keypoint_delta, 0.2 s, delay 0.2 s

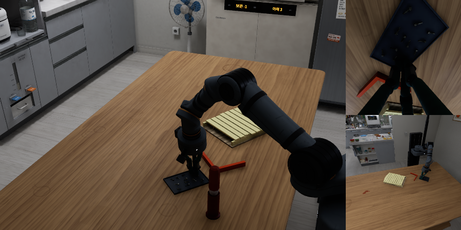R 63 927 1223, 6 97 25, -96 13 -24, 10. Base. Camera 945, -1 49 87, 100 2 0

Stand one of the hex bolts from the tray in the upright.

R500496500497500499505499502
